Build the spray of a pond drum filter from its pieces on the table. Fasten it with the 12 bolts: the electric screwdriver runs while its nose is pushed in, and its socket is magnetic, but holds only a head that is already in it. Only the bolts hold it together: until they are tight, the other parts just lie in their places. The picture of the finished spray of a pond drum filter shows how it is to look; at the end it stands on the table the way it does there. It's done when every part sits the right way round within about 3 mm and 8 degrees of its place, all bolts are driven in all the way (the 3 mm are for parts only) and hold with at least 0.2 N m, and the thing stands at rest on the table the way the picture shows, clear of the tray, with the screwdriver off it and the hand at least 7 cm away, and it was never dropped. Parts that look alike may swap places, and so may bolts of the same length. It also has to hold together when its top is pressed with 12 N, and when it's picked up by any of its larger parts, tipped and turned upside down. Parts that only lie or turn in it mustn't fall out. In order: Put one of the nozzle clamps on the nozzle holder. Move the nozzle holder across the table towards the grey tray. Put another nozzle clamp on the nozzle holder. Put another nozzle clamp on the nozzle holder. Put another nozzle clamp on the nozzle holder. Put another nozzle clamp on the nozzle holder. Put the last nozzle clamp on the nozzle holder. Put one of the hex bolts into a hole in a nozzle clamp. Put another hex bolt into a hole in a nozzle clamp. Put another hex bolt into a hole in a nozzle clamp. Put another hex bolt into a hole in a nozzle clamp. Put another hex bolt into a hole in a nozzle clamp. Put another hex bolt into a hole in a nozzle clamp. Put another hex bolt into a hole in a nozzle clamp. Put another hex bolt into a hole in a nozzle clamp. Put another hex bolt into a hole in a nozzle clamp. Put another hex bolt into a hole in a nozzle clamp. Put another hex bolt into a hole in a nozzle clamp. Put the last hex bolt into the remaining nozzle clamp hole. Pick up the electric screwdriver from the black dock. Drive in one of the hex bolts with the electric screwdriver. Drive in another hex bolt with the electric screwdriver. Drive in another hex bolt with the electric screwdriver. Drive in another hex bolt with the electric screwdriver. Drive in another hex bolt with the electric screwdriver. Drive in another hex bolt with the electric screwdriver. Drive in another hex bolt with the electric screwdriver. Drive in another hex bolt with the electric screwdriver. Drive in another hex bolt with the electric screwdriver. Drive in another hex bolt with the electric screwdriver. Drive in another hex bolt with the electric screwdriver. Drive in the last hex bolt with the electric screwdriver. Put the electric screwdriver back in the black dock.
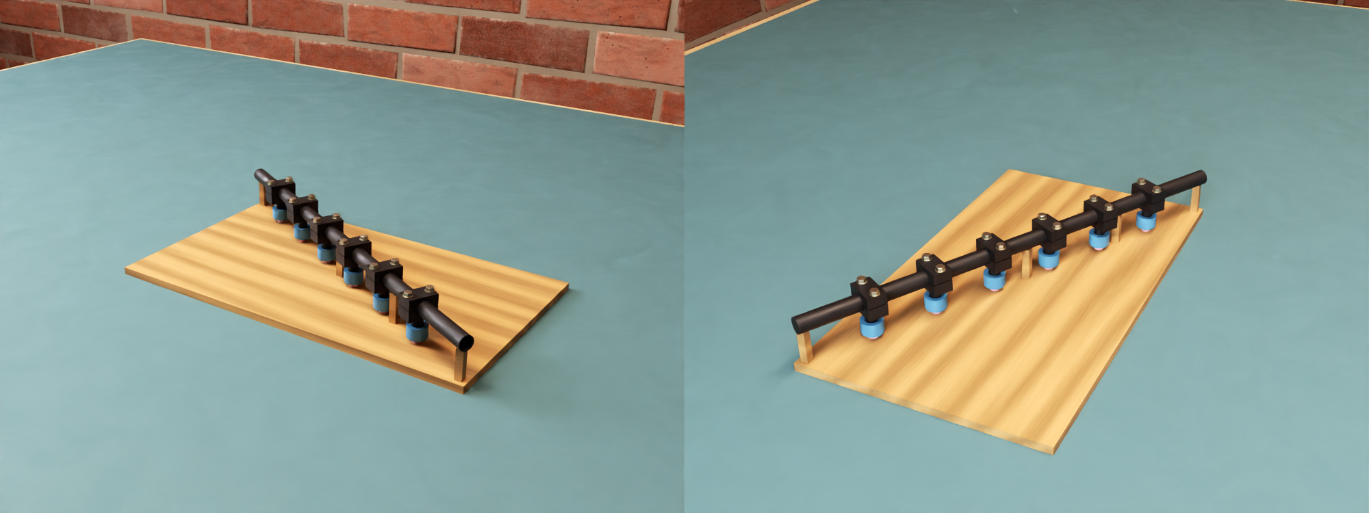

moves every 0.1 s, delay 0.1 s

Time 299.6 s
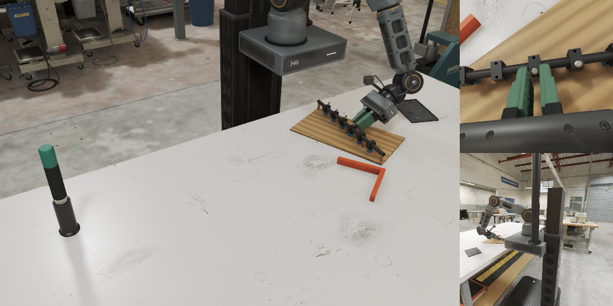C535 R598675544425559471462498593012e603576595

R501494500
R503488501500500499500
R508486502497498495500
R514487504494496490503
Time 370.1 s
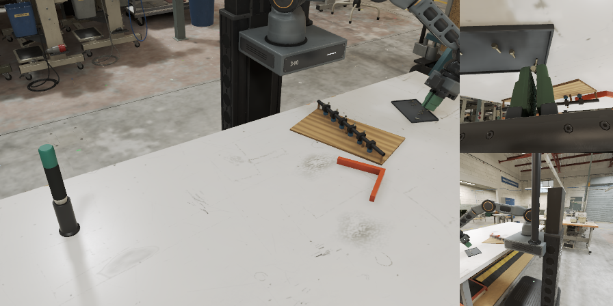C535 R662674571456589486535503406006e620586613

R461484494526501497500
R457487494528501493500
R455490495527502489500
R455491496526503485500
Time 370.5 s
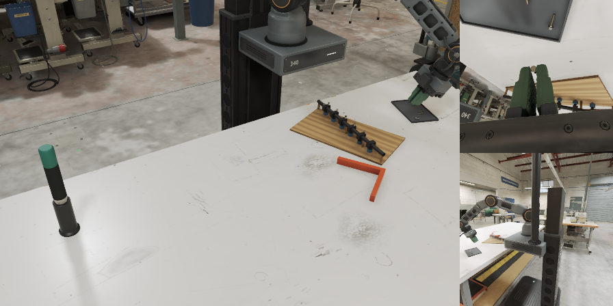C535 R647667569461590518535533412006e611575604

R454492495523503482500
R452494495520504479500
R452496496517506476500
R453496496513507475500
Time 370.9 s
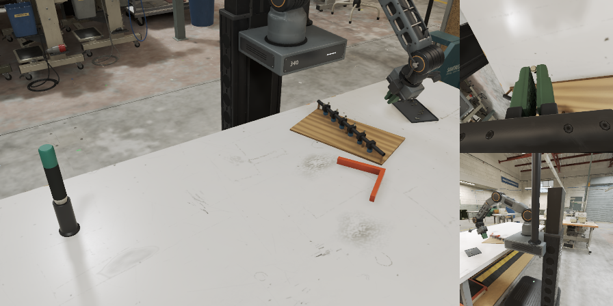C535 R627664567486585550543551426006e595566593

R454497496508508474500
R455498497504509473500
R456500497500511474500
R456502496497512475500
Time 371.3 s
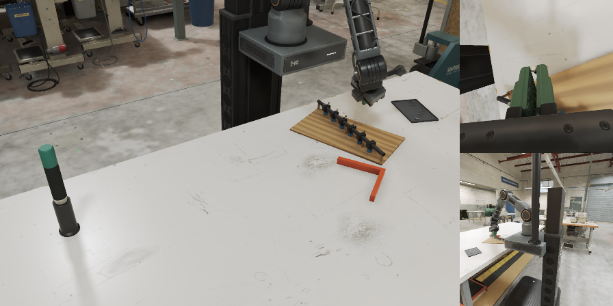C535 R606663565526575561553541426006e575561586

R457503495493512477500
R458505495490513479500
R463508496489513483500
R470511497489511487500
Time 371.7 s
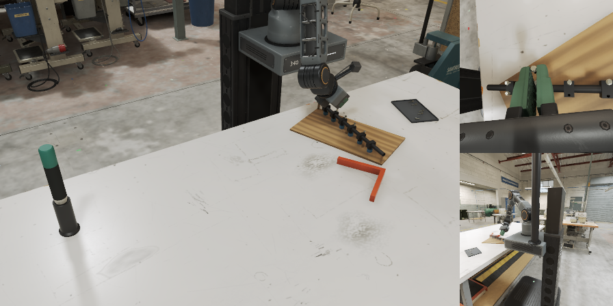C535 R587664563562564545547515413006e555559584

R480512498492507492500
R490511499496503496500
R497508499
R500503500500501500500
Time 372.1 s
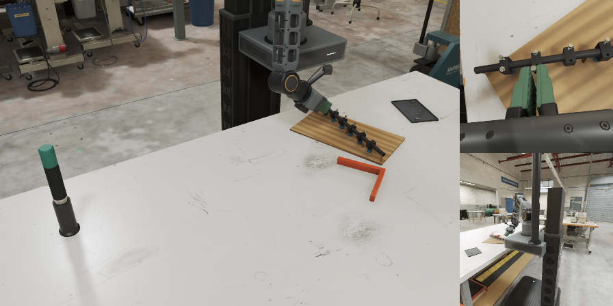C535 R578669562575559530538498407006e544563582

R500501500
R500500500
hold
hold
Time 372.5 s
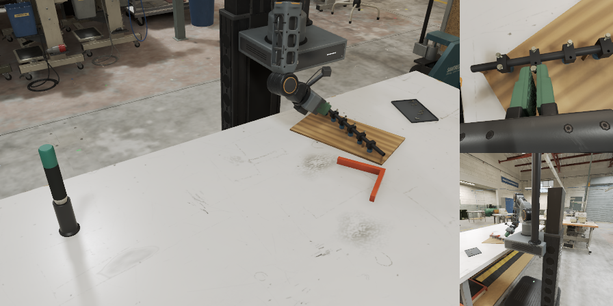C535 R578670561576559529537498407006e544563582

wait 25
R502502501499500499500
R506504503498500499500
R509506504498500499500
R510505504498500499500
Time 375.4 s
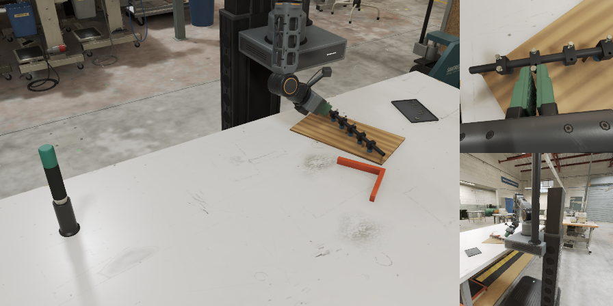C535 R579671562576558528537497407006e545564581

R507504502
R503502501499500500500
R500502500
hold
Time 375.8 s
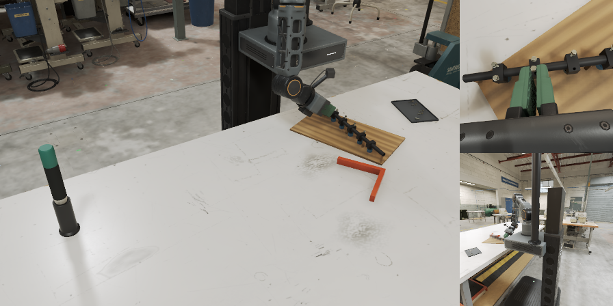C535 R582673563577558527537494407006e546565581

R500501500
hold
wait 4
R500501500
R500502500
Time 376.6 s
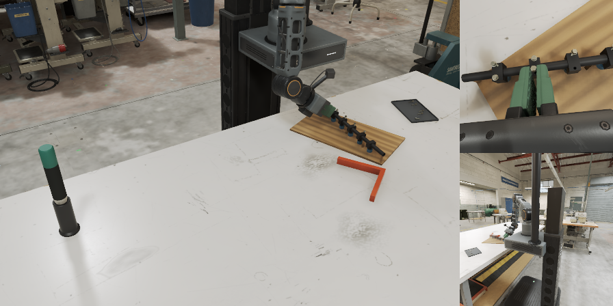C535 R582673563577558527537494407006e546565580

R500502500
R500502500
R500503500
R500503500
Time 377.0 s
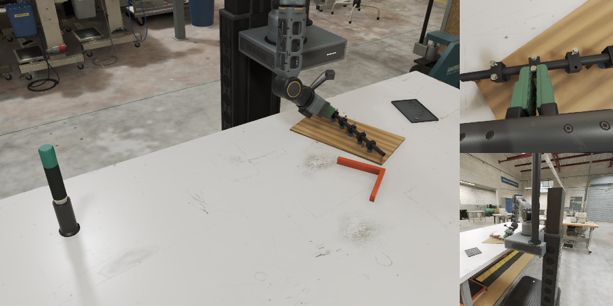C535 R582674563577558527537494407006e546566580

R500502500
R500501500
hold
hold
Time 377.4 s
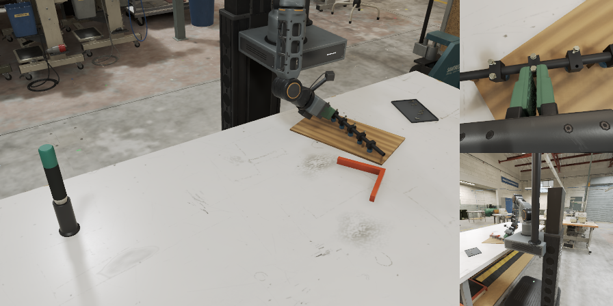C535 R582675563577558527537494407006e546566580

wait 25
R500500500500500500515
R500500500500500500506
hold
hold
hold
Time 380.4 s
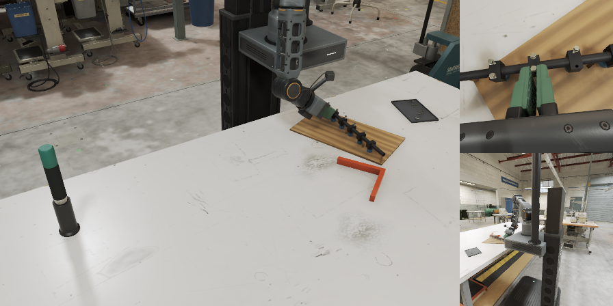C535 R582675563577558527537494407009e546566580

hold
R500499500
R499494499
R499487499
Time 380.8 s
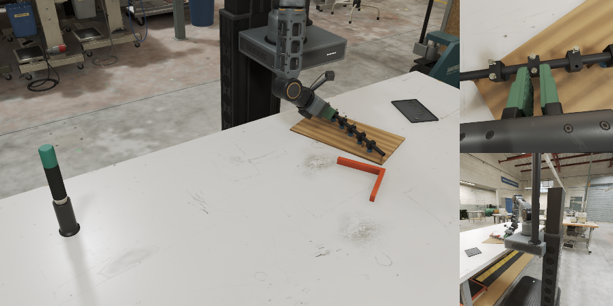C535 R582675563577558527537494407012e546566580

R503480499503498502500
R509476499506495505500
R520478499510491510500
R529483501514488515500
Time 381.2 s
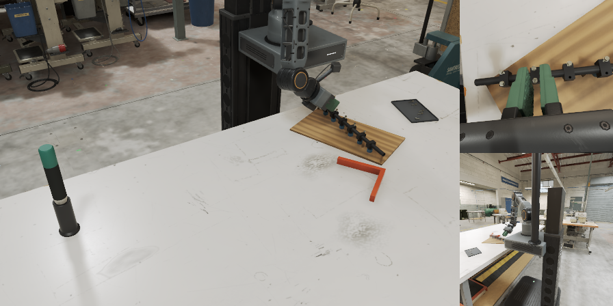C535 R584666563572561534542502409012e549560583

R535488501515488519500
R536492502513488522500
R536495504509489524500
R537496505505490525500
